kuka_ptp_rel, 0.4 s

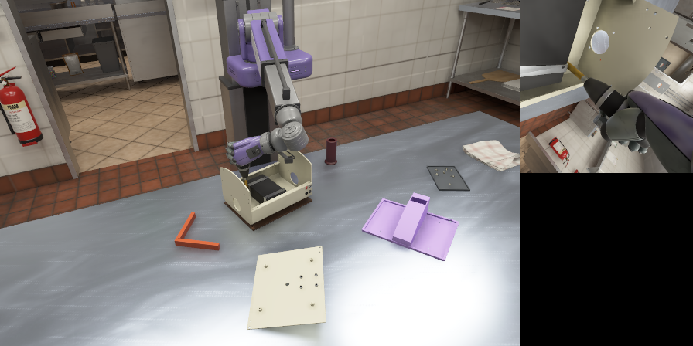R joints 13 75 209 -66 -104 16, 555 -304 164, -92 -33 -20, 37 -89 -26, 0, tips 37 65 102, 19 31 75, 5 29 74, -8 26 68, -19 28 64. Torso joints 692. Base. Camera 1535 -523 711, -81 26 -53, 34 94 -6

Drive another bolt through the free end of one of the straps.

SET_middle({middle_x -0.1, middle_y 1.1, middle_z 0.7})
